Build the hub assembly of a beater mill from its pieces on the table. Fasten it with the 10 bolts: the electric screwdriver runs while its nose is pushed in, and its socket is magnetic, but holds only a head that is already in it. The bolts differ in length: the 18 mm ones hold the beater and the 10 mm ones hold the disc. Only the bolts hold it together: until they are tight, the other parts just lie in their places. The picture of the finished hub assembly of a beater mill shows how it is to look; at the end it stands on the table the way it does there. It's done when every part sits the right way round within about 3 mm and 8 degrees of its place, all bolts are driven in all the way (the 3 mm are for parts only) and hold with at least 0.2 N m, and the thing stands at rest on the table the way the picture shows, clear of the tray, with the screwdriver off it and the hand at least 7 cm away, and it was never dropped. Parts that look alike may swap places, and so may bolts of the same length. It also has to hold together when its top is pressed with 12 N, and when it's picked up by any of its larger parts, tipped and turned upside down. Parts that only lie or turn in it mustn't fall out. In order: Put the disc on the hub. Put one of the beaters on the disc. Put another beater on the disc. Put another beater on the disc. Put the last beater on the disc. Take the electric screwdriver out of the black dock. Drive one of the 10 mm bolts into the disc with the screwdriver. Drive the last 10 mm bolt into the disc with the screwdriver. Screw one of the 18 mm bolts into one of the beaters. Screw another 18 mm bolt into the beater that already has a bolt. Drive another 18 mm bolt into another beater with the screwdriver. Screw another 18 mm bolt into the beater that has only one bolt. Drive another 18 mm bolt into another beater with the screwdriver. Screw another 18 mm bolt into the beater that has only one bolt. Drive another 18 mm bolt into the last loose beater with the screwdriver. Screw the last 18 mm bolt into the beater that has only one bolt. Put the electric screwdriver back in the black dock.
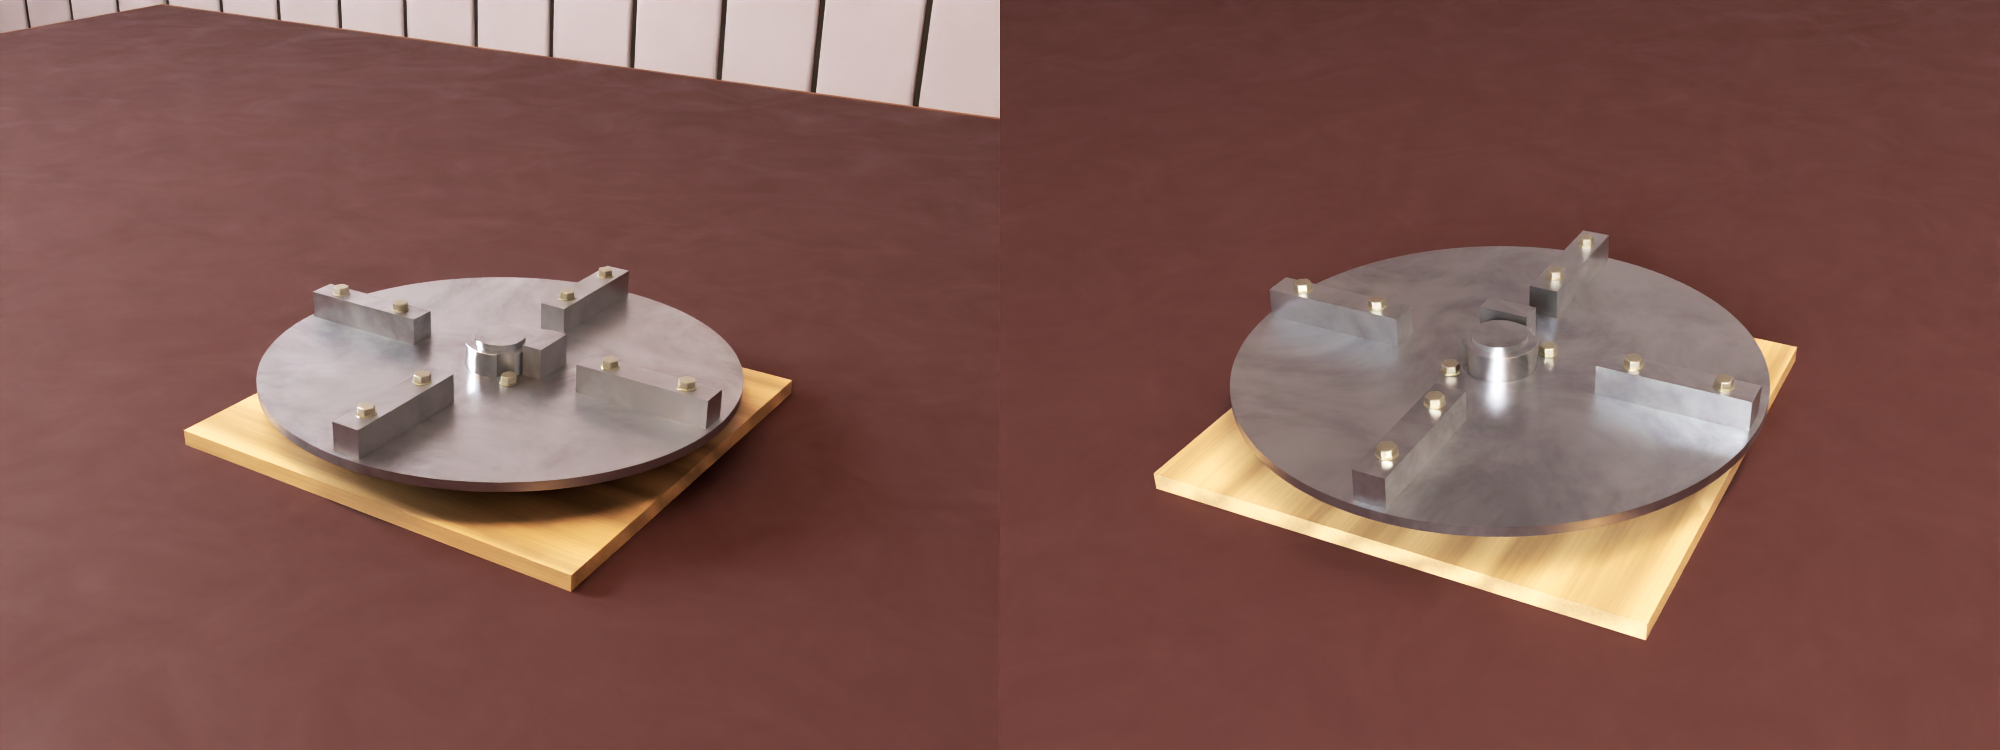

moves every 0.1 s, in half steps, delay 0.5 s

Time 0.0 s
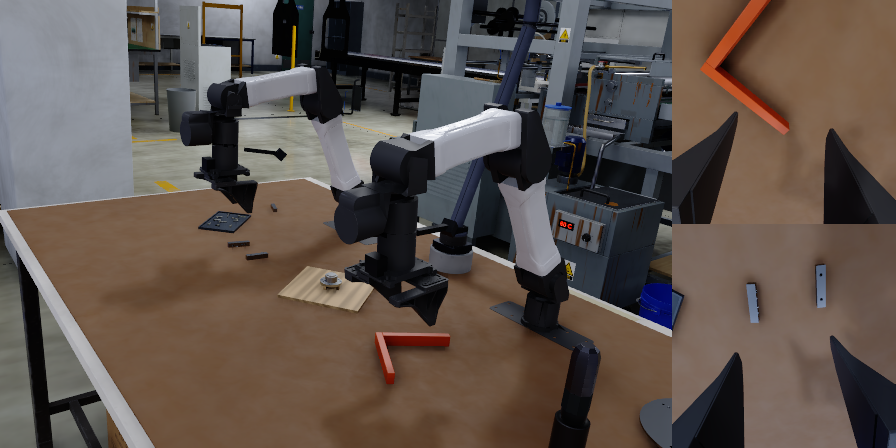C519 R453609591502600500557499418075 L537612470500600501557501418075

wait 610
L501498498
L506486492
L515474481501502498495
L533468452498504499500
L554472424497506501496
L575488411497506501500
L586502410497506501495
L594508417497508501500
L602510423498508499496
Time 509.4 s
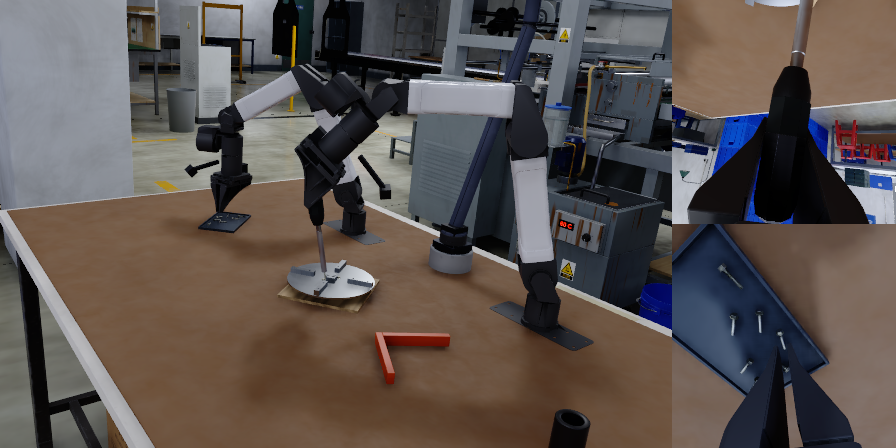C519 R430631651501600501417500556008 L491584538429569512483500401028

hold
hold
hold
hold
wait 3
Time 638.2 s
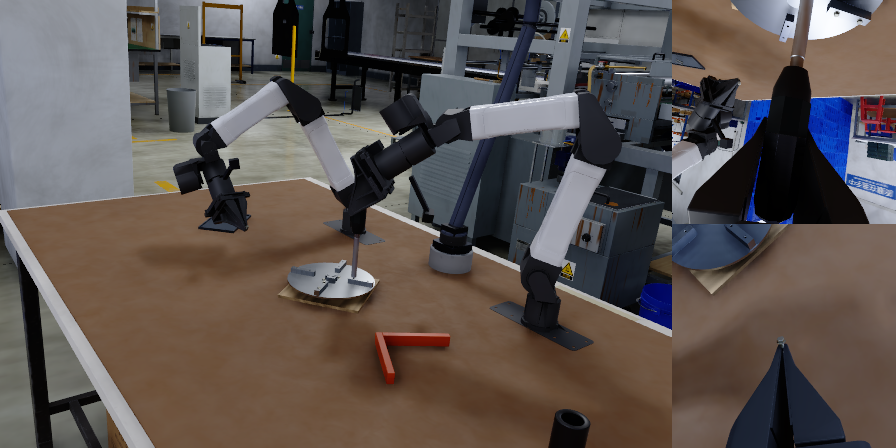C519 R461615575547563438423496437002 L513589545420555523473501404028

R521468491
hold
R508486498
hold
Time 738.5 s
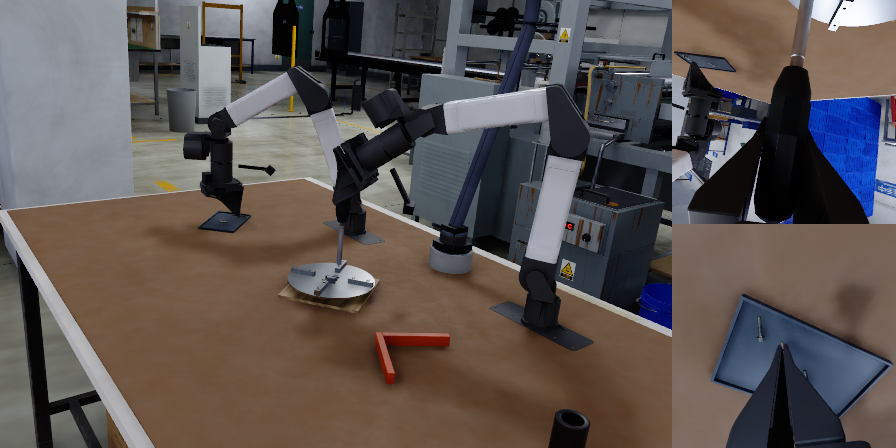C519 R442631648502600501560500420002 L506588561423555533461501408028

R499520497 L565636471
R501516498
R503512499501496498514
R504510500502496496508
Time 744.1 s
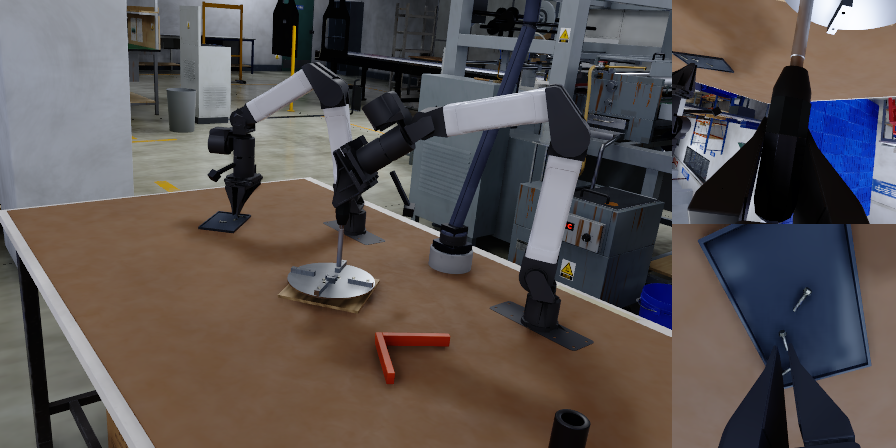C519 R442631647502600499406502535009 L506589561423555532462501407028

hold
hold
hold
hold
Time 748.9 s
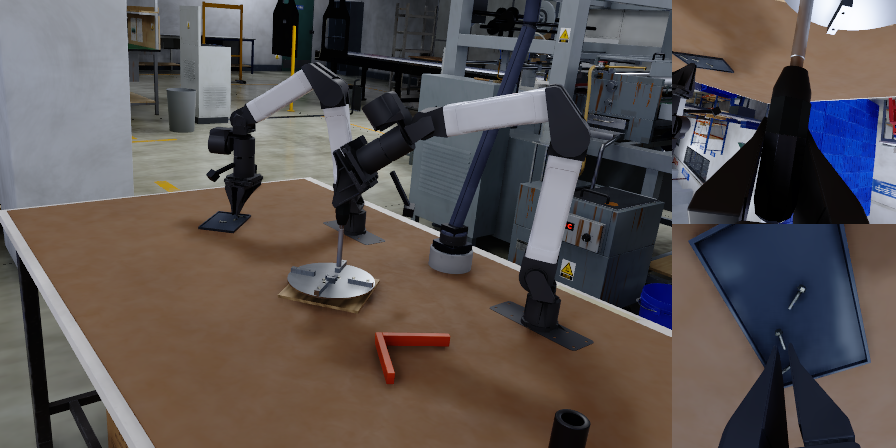C519 R442632647502600500405502531009 L506589561423555532462501408028

hold
hold
hold
hold
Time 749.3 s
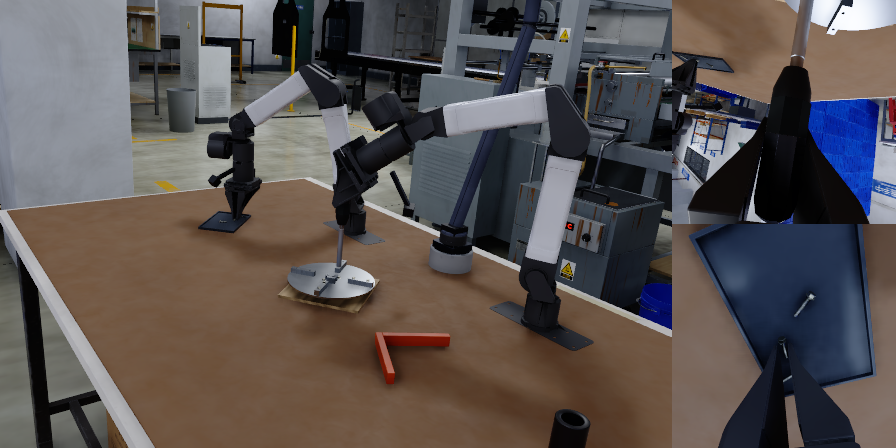C519 R442635646503600500404503527009 L506589561423555532462501408028

hold
hold
hold
R504514497501498498491
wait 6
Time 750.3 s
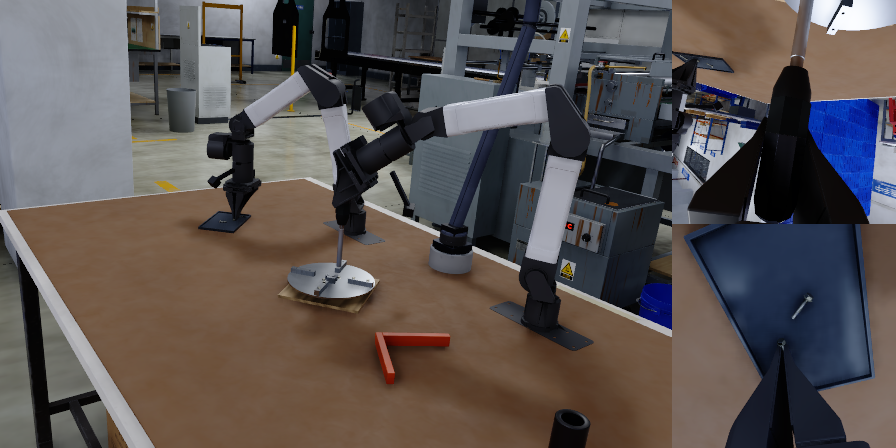C519 R442635647502600501404502527002 L506589561423555532462501408028

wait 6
R508514498
hold
hold
hold
hold
hold
R508512498 L563622475480502453500
R500490496500498500500 L542570484486504472500
R493462492498496504500 L514506494494504494500
R494434474492490502500 L494452503502502513500
R492414451485482503500 L476408512511502531500
R497428417475470500500 L466370516517502541500
R507456390464458495500 L462340520521502550500
R517478371457450491500 L464344521518502546500
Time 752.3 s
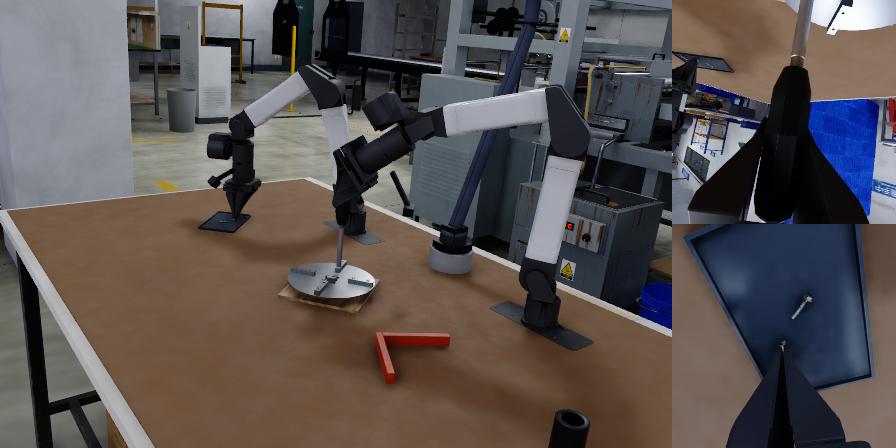C519 R442635646502600500404502527002 L506588561422554533462501408028

R522492362456448490500 L466360516518502539500
R529494361453450491500 L476386507515500524500
R539492364451450490500 L487416500510500510500
R547484369449452489500 L479408493513504523500
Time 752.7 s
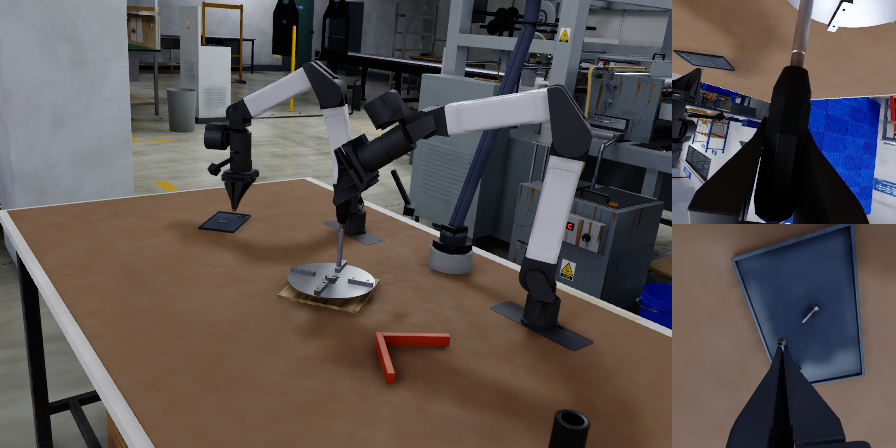C519 R442624637504599491401505516002 L506587561421553532462500408028

R553478372449452489500 L458386489518510546500
R557474376447454490500 L449364482521514568500
R561474381445454489500 L454352476520516581500
R566472385444458486500 L462384478515514574500
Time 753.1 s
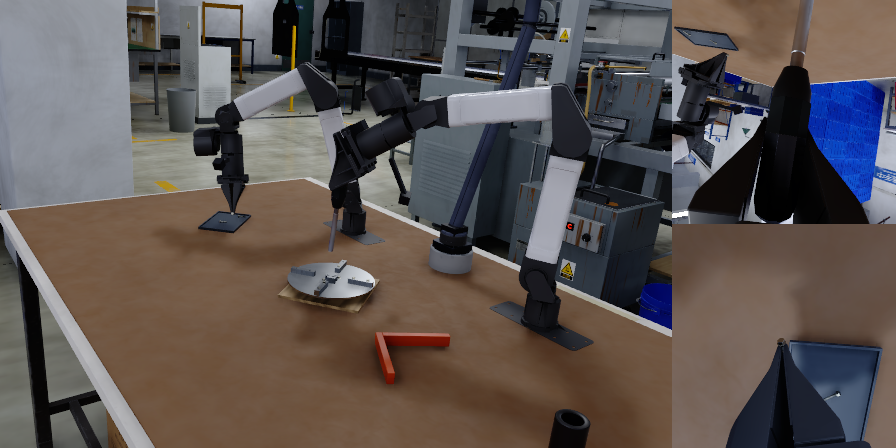C519 R445622614515593467402510484002 L503577562419547534462501408028

R567466386444460486500 L467422485510510558500
R570460386442462485500 L476452498508506540500
R572456386442464485500 L485462508
R569454401447472485500 L489464508
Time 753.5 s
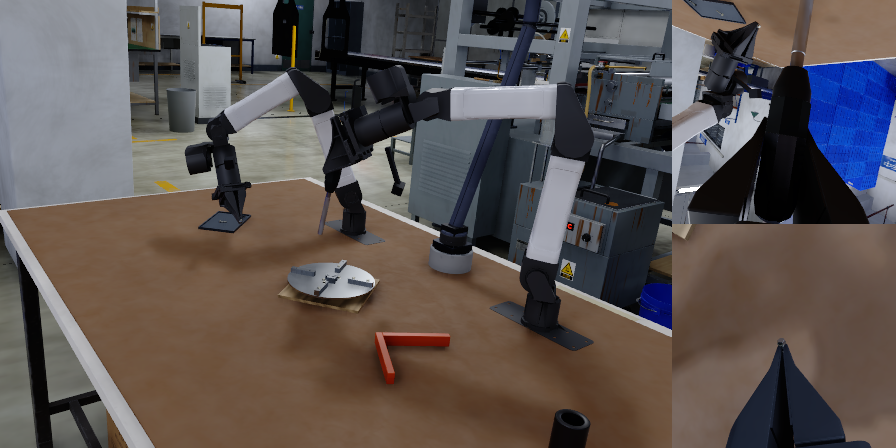C519 R454619593531579447411505455002 L498566559414530542456500410028

R563454420457478486500
R551456448473488490500 L494464503503502515500
R538458471
R525470486
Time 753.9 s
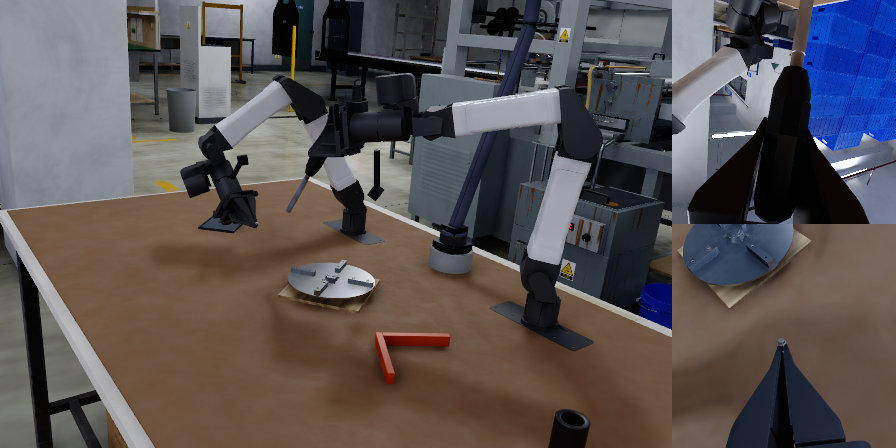C519 R465613574550556434424493435002 L493560558412508547452494412028

hold
R507484499496500500500
hold
hold
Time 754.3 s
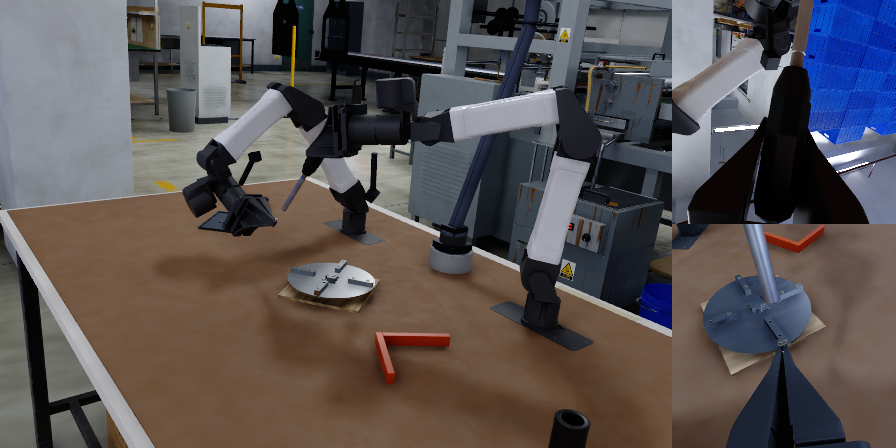C519 R475606561561538431431482430002 L492561558412507547452494412028

R504490497
hold
hold
hold
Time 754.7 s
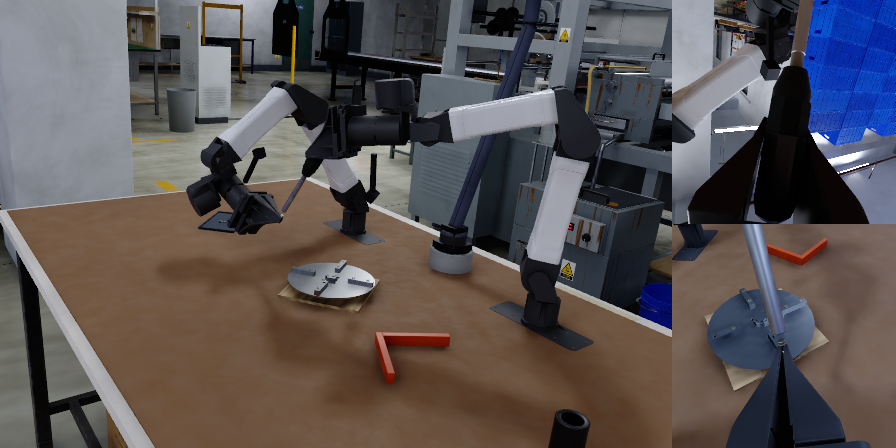C519 R477604561562536430431482429002 L492561558412507547452494412028

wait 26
R497490501496502498500
R489492503493502496500
R489492503493502496500
hold
hold
hold
hold
hold
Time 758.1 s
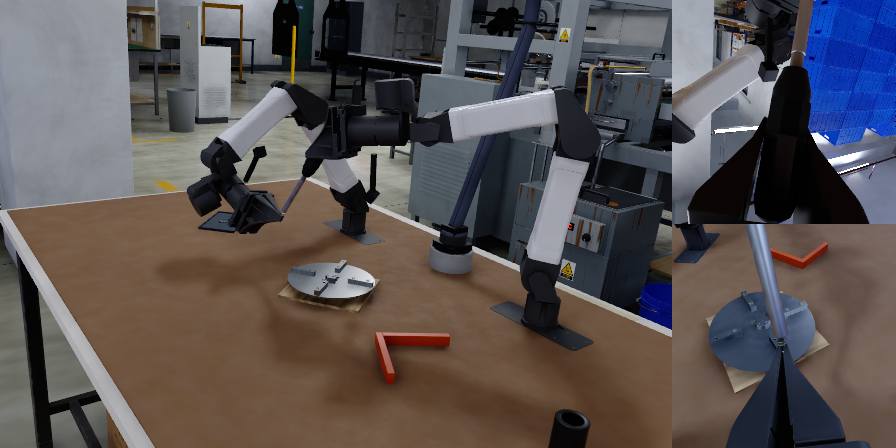C519 R477603561562535430431481430002 L492561558412507547452494412028

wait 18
R494500499499502497500
R496498498 L495458504
R503490495501500498500 L497462505503502515500
R510482494 L498464504502500513500
R510480494500500500500 L498466504503500511500
L498464504
R510482494496500500500 L497456505505502516500
R511480492 L499448506
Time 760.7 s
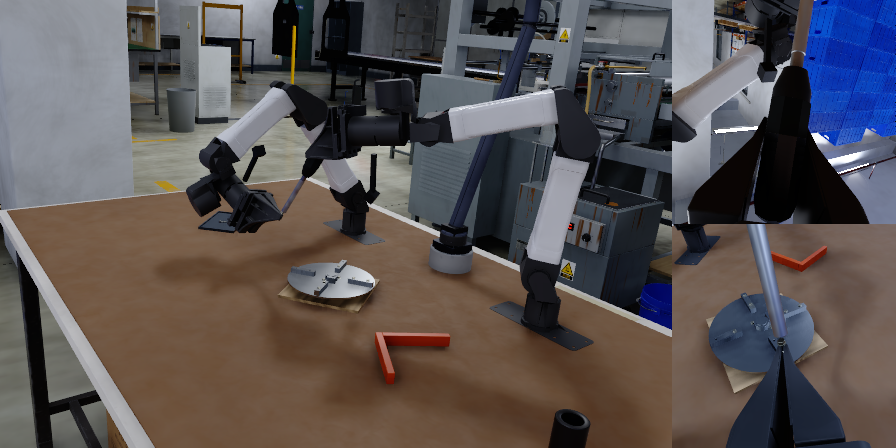C519 R477602561562534430431481430002 L493562558412507547452494412028

R512482490495500497500 L500442509506504519500
R509484491 L500440509508504520500
R508484493
R510484494496500500500
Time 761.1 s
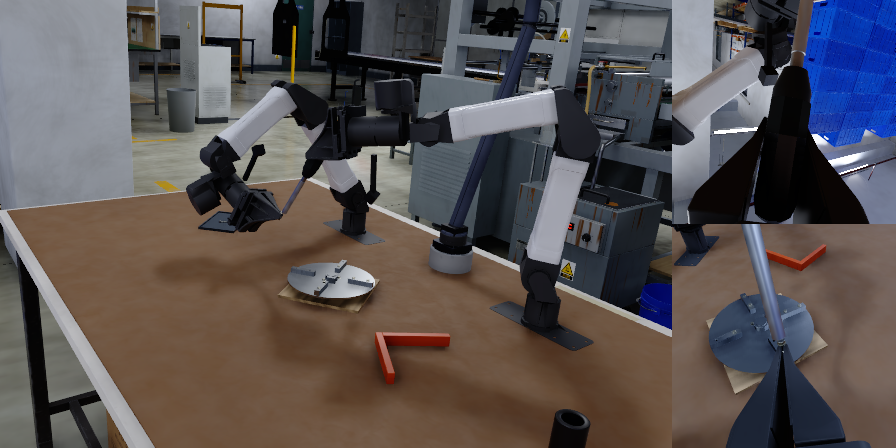C519 R477602561562535430431482430002 L493562558412508547452494412028

R509486496502500505500 L502444510
R510486498510502512500 L502452510507504517500
R512482499513502514500 L501466507505504512500
R512478499510504515500 L502480505503502506500
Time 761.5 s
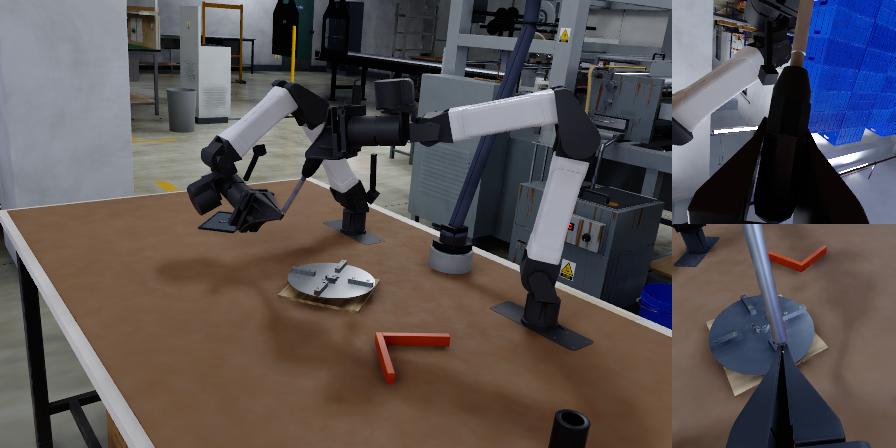C519 R478602560562535430431482430002 L492561558412507547452494412028

R511476497507502508500 L502482505
hold
R511476497496500498500
hold
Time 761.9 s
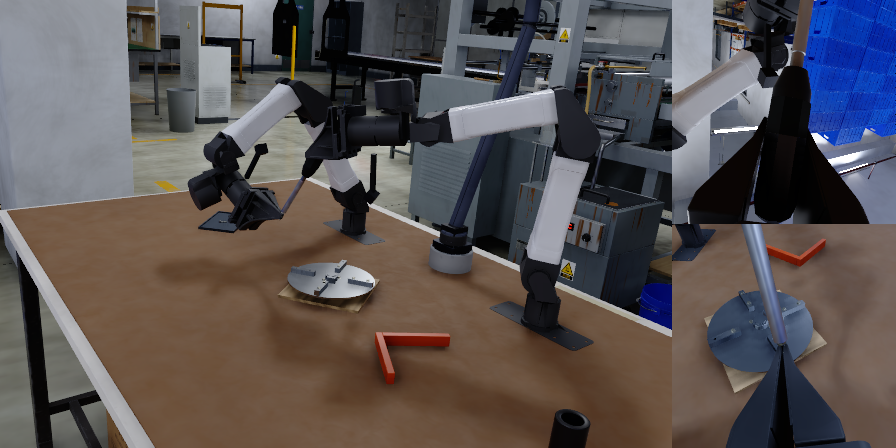C519 R478602560559542431432482429002 L492561558412507547452494412028

hold
hold
hold
hold
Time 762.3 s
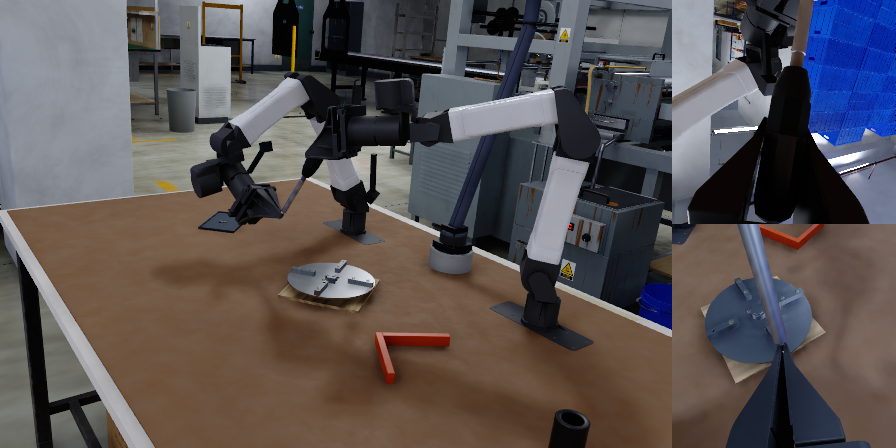C519 R478602561557548433431482429002 L493562558412507547452494412028

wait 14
R512470495493500496500 L503498504502502501500
R516456491489502492500 L504534502498500490500
R521440486484502487500 L505568503495500479500
R526422482479502484500 L508598502494502469500
R529412479477500483500 L509612505492502464500
R531414480476500481500 L510606512493504467500
R526428485481500485500 L506576510494504477500
R514458491487500491500 L501526507499502493500
R507476495493500496500 L498494504501500503500
R505484496495500497500 L496478503502500508500
R504486497496502498500 L496472503503500511500
